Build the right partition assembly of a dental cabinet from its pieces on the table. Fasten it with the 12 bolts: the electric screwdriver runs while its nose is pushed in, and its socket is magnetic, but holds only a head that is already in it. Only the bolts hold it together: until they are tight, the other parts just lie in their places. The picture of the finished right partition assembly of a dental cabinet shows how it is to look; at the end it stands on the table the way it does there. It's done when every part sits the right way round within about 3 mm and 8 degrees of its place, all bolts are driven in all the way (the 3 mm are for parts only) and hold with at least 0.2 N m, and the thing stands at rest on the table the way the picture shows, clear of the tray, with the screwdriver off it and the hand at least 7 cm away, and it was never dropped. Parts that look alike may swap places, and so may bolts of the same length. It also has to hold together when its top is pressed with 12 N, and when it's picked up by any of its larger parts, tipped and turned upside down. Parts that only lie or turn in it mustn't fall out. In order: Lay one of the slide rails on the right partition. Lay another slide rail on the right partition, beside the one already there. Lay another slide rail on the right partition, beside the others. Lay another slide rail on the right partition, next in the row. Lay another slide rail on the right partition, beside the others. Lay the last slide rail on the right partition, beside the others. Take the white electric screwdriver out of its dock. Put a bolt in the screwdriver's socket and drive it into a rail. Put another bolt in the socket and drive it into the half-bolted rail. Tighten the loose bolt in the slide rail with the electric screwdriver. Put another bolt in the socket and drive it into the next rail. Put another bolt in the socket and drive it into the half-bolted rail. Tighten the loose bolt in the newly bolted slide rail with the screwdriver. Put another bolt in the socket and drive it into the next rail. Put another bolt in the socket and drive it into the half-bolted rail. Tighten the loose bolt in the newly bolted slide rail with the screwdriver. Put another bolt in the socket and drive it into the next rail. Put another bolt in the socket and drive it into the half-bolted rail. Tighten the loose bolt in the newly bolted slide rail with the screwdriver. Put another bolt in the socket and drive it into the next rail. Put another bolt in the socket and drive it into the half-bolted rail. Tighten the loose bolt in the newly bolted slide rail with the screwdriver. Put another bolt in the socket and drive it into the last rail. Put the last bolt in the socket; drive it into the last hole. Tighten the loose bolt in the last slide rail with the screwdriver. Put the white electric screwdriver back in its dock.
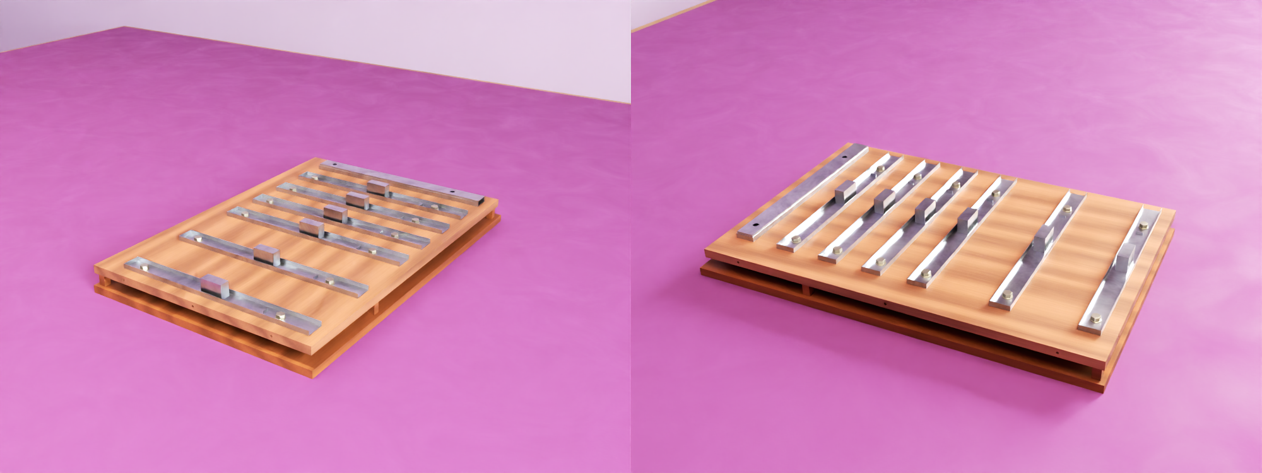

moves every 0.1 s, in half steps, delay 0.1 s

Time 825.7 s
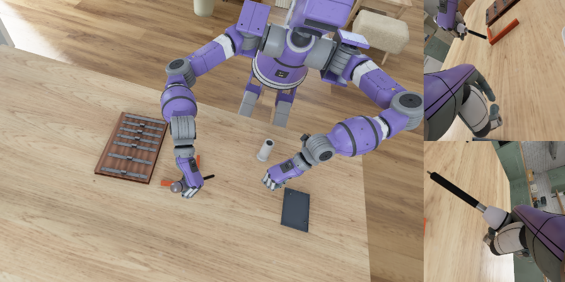C554 R502702341459580455571497429000t535564602i520538568m506537567r491533562e496674451 L590715358509599485595496530001t518465606i518441608m507456574r490460566e675639393

R417470540487522519500 L558502483507446511500
R415474548487524519500r499509493 L564514483506446513500
R415472546487522519500 L560520484506446515500
R415474546489522522500m499507492 L555530487506452515500e541528516
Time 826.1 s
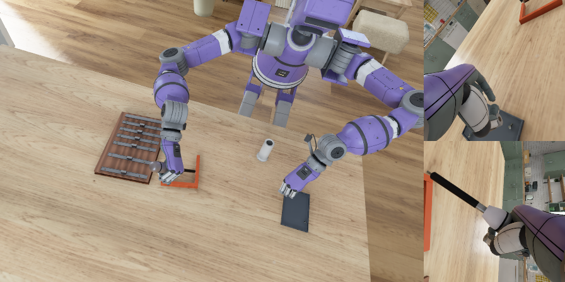C554 R483696350441568456558498419000t535564602i520538568m506537567r490533562e489672463 L603717355504600493576502565001t518465606i518441608m507456574r490460566e686643397

R417472546490524524500e478494548 L546532488506460513500
R416474550490526524500 L533524490505470510500
R419468547490526524500m500507492 L519512494502482507500
R423480548494526525500 L511512499499492504500
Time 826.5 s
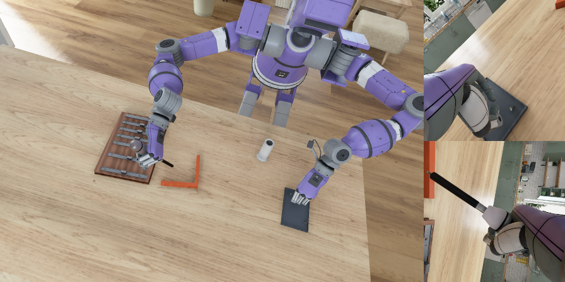C554 R462689362421550465540501409000t535564602i520538568m505537567r490533562e485671473 L610722353497600496559505581001t518465606i518441608m507456574r490460566e692647399

R423474548493526529500 L504504499499498502500
R424478546494528530500
R419480547494530530500i501508489
R417486546496530532500
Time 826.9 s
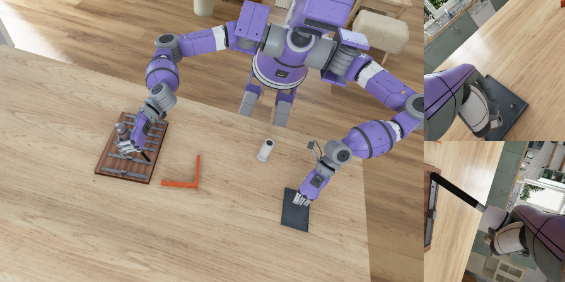C554 R446685372408532479523503403000t535564602i520538568m505537567r490533562e484671479 L611723353497600496559505581001t518465606i518441608m507456574r490460566e692648400

R420494543498530533500
R431502536501528530500
R444506530500524525500e504510493
R462504519501518517500r500509493
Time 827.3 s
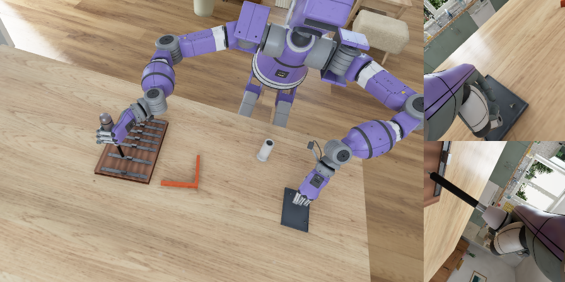C554 R431684380401510498502505400000t535564602i520538568m505537567r490533562e484674479 L611723353497600496559505581001t518465606i518441608m507456574r490460566e692648399

R480502510501510511500m501507492
R493502502
hold
hold
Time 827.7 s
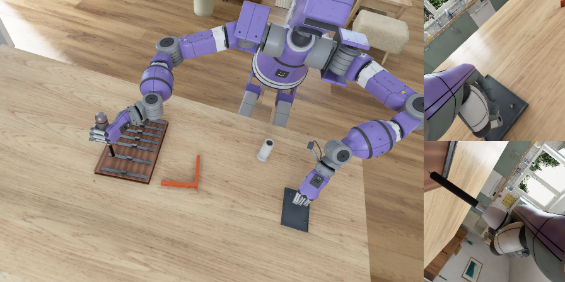C554 R428684382400505503498505400000t535564602i520538568m506537567r491534562e485675478 L611723353497600496559505581001t518465606i518441608m507456574r490460566e692648399

R502498501m500507492
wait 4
Rr499508493
hold
Rm499507492
R499498502499502497500
hold
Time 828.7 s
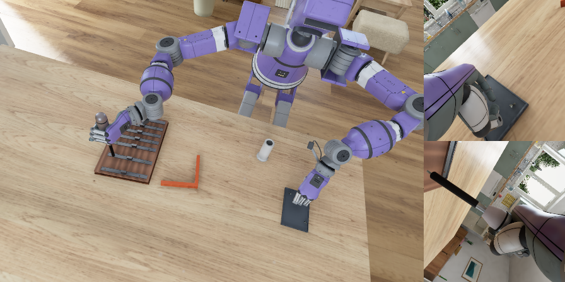C554 R428684382400505503497505400000t535564602i520538568m505537567r491533562e485675478 L611723353497600496559505581001t518465606i518441608m507456574r490460566e692648399

R501498498501500498500
hold
hold
hold
hold
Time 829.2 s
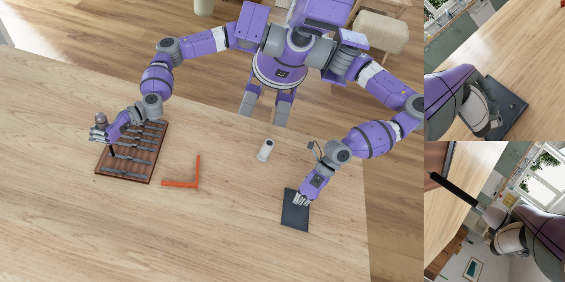C554 R428684382400505503497505400000t535564602i520538568m505537567r491534562e485675478 L611723353497600496559505581001t518465606i518441608m507456574r490460566e692648399

hold
Rm500507492
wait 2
Rr499509494
hold
Rm501507493
R499500502i502508488
R495502509r499508493
R489506515
R486508516
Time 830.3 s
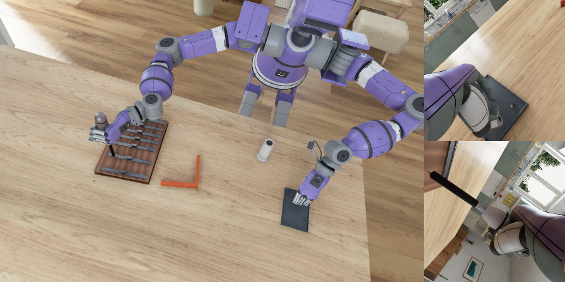C554 R427684383400506503497505400000t535564602i521538568m506537567r491534562e485675480 L611723353497600496559505581001t518465606i518441608m507456574r490460566e692648399

R489506513m500507492
R496502507i501508489
R499500502
Rm499507492
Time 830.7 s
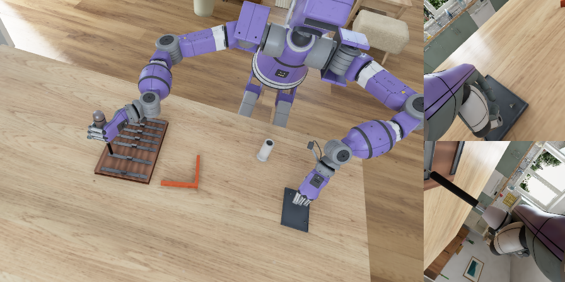C554 R425686385400505503497505400000t535564602i520538568m506537567r491533562e484674481 L611723353497600496559505581001t518465606i518441608m507456574r490460566e692648399

hold
Ri500508489
hold
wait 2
R499500502
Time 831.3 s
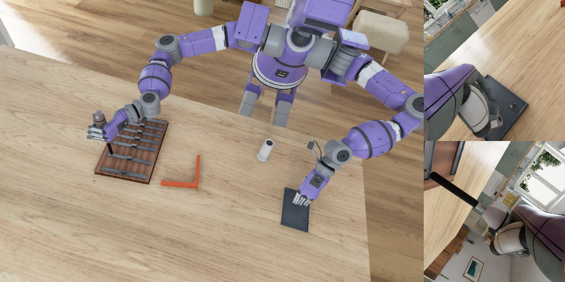C554 R425686385400505503497505400000t535564602i520538568m505537567r490534562e484674481 L611723353497600496559505581001t518465606i518441608m507456574r490460566e692648399

R499502502
R499504502
R500504500
R500502500
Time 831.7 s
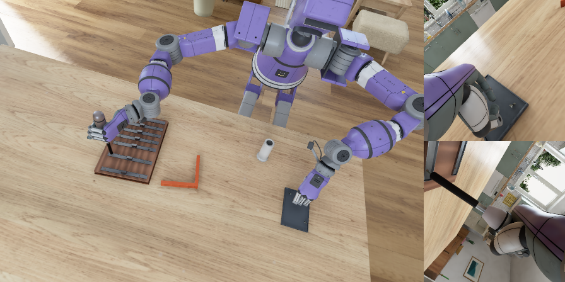C554 R425687385400505503497505400000t535564602i520538568m505537567r490534562e484675481 L611723353497600496559505581001t518465606i518441608m507456574r490460566e692648399

R500500500
R498500499m501507492
R498502499i501508488
R501502498
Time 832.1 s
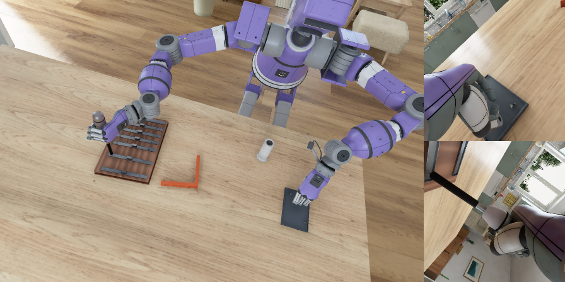C554 R425687385400506503497505400000t535564602i520538568m506537567r490534562e484675481 L611723353497600496559505581001t518465606i518441608m507456574r490460566e692648399

R500498500
hold
R500498500
hold
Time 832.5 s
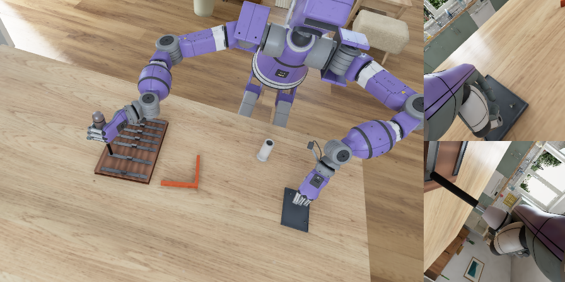C554 R425687385400506503497505400000t535564602i520538568m506537567r490533562e484675481 L611723353497600496559505581001t518465606i518441608m507456574r490460566e692648399

Ri502508489
Rm500507493
hold
hold
Ri501508489
Rm499507492
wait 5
Ri500508489
Rr500508493
hold
hold
Ri501508489m500507492
hold
R502494501
R501492503m501507493r499508493
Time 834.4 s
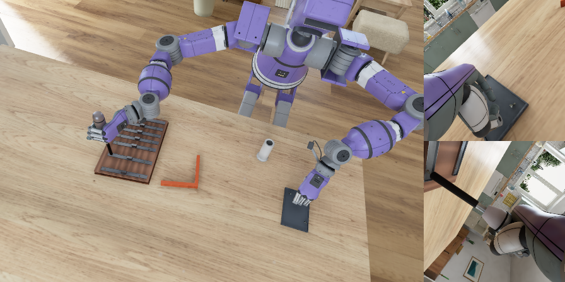C554 R425687385400505503497505400000t535564602i520538568m505537567r491533562e484675481 L611723353497600496559505581001t518465606i518441608m507456574r490460566e692648399

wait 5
Rm500507492
hold
hold
hold
R501502498m499507492
hold
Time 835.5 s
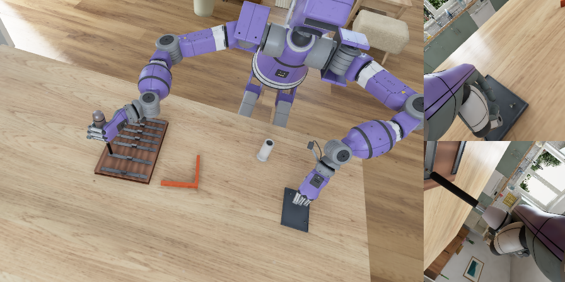C554 R425686385400505503497505400000t535564602i520538568m506537567r491533562e484674481 L611723353497600496559505581001t518465606i518441608m507456574r490460566e692648399

R502504501
R500502500
hold
R499500497
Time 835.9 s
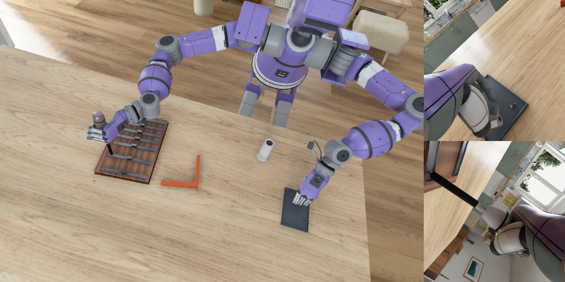C554 R425687385400505503497505400000t535564602i520538568m505537567r491533562e484675481 L611723353497600496559505581001t518465606i518441608m507456574r490460566e692648399

Ri502508489
R500500500
R500500500m500507493
Ri501508489
R500502500
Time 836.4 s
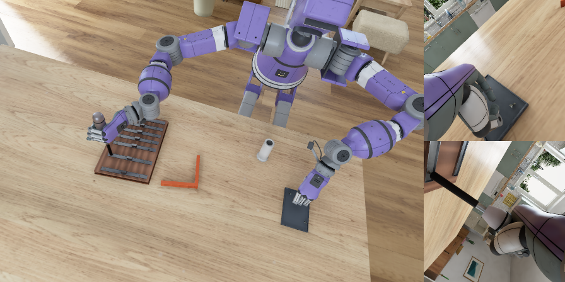C554 R425688385400505503497505400000t535564602i520538568m505537567r491533562e485675481 L611723353497600496559505581001t518465606i518441608m507456574r490460566e692648399

hold
R499502502
Rm501507492
hold
R500498500
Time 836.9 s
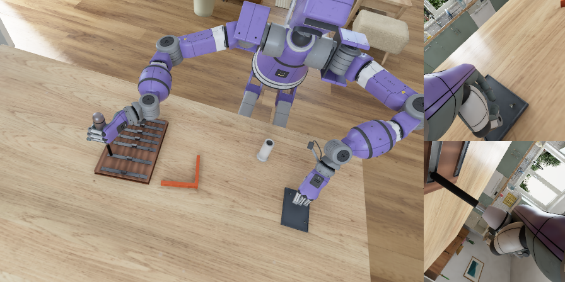C554 R425688385400506503497505400000t535564602i520538568m506537567r491533562e485675481 L611723353497600496559505581001t518465606i518441608m507456574r490460566e692648399

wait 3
Rm500507493
hold
Rm499507493
R499500502i500508489
R499502502
R499504502
R497506501
R497508501
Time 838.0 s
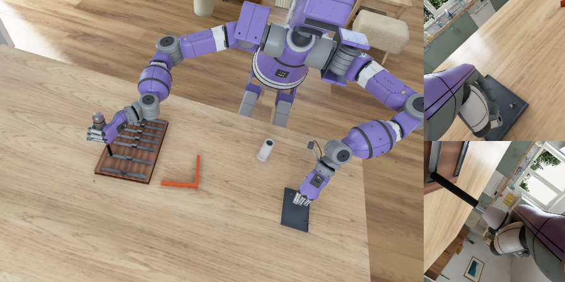C554 R424688385400506503497504400000t535564602i520538568m505537567r491533562e485675481 L611723353497600496559505581001t518465606i518441608m507456574r490460566e692648399

R500510500
R500510500i501508489m500507492
hold
R500508500
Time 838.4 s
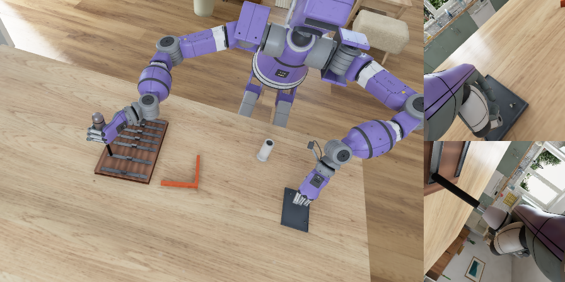C554 R424689385400507503497504400000t535564602i520538568m505537567r491533562e485675481 L611723353497600496559505581001t518465606i518441608m507456574r490460566e692648399

R500508500
hold
R500508500
R500510500
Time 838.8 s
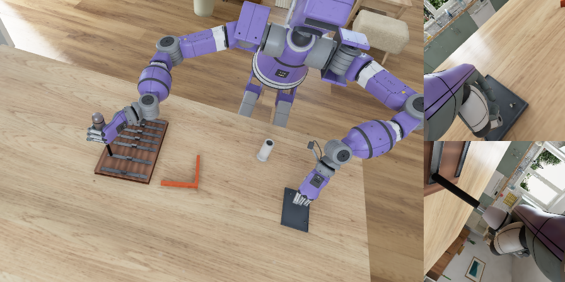C554 R424689385400507503497504400000t535564602i520538568m505537567r491533562e485676481 L611723353497600496559505581001t518465606i518441608m507456574r490460566e692648399

hold
Rm501507492
Ri502508489
hold
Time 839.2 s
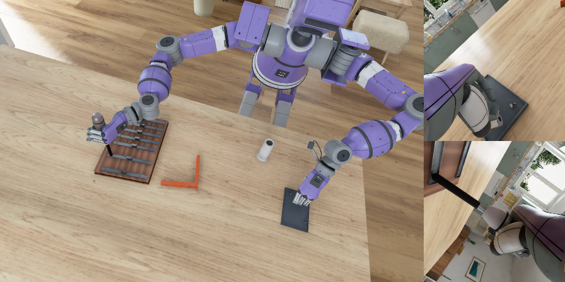C554 R424689385400507503497504400000t535564602i520538568m506537567r491533562e485676481 L611723353497600496559505581001t518465606i518441608m507456574r490460566e692648399

hold
hold
hold
R500510500r499509494
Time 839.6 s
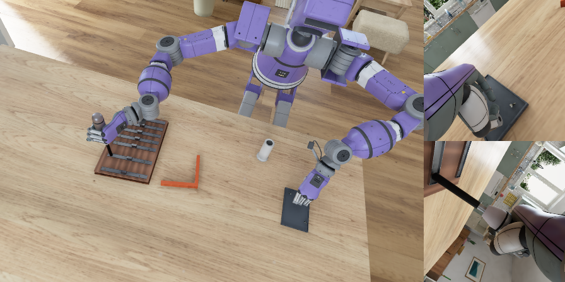C554 R424689385400507503497504400000t535564602i520538568m506537567r491533562e485676481 L611723353497600496559505581001t518465606i518441608m507456574r490460566e692648399

hold
Ri501508489m500507493
R501508498
hold
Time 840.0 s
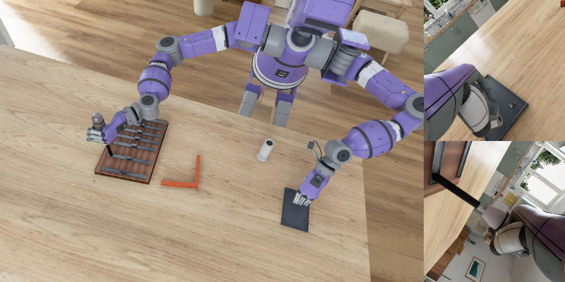C554 R424689385400507503497504400000t535564602i520538568m506537567r491534562e485676481 L611723353497600496559505581001t518465606i518441608m507456574r490460566e692648399

hold
hold
Rm499507492r499508493
hold
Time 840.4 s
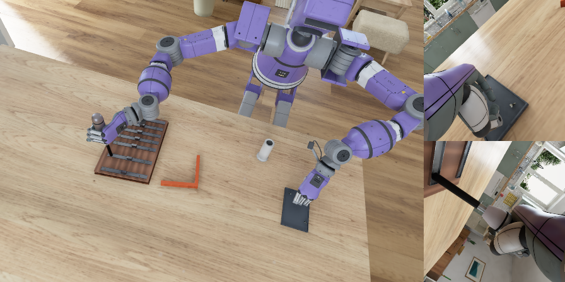C554 R424689385400507503497504400000t535564602i520538568m506537567r490534562e485676480 L611723353497600496559505581001t518465606i518441608m507456574r490460566e692648399

hold
Ri501508489
Rm500507492
hold
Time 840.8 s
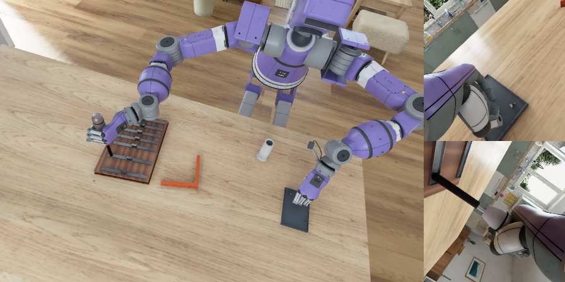C554 R424689385400507503497504400000t535564602i520538568m505537568r490534562e485676481 L611723353497600496559505581001t518465606i518441608m507456574r490460566e692648399

hold
hold
hold
hold
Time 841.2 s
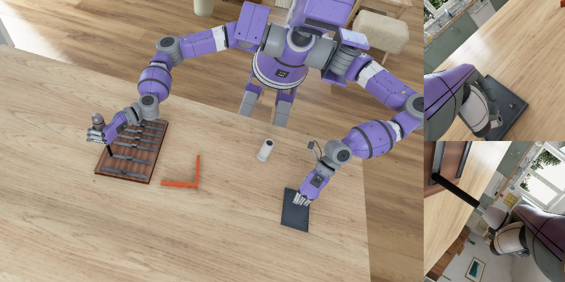C554 R424689385400507503497504400000t535564602i520538568m505537567r490534562e485676481 L611723353497600496559505581001t518465606i518441608m507456574r490460566e692648399

Rm501507492
R502506501501498503500r500508492
R503504499501494503500
R501502496501492503500
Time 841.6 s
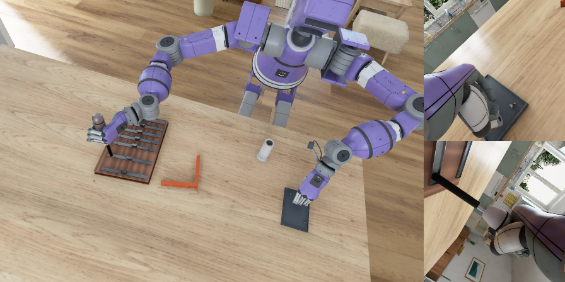C554 R424689385400507502499504400000t535564602i520538568m506537567r491533562e485675481 L611723353497600496559505581001t518465606i518441608m507456574r490460566e692648399

R500502494502492501500
Ri500508489
Rm500507492
R503502499
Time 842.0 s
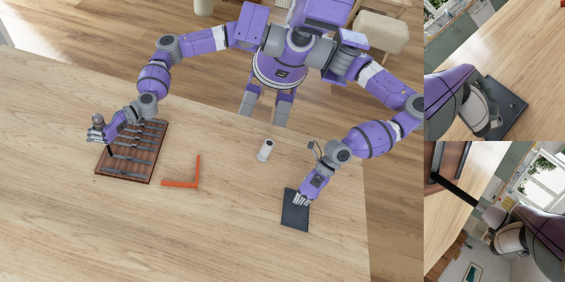C554 R424689384400507498502505400000t535564602i520538568m506537567r491533562e484675482 L611723353497600496559505581001t518465606i518441608m507456574r490460566e692648399

R503496499
R503490499
R503484499
R502482501i501508488
hold
